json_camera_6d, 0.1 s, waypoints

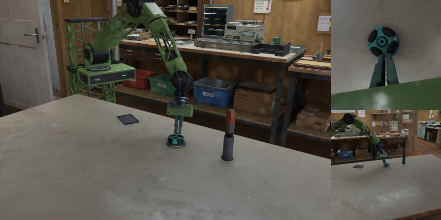R 53 112 1343, -10 99 -8, -98 -9 18, 6. Base. Camera 599, 0 -94 -35
{"arm": {"position": [0.053, 0.112, 1.343], "rotation": [-0.176, -0.101, -0.979, -0.979, -0.087, 0.185], "gripper": 0.006}, "base": [0.000, 0.000, 0.000]}

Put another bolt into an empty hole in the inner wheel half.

{"arm": {"position": [0.053, 0.113, 1.344], "rotation": [-0.177, -0.095, -0.980, -0.979, -0.087, 0.185], "gripper": 0.020}, "base": [0.001, 0.000, -0.001]}
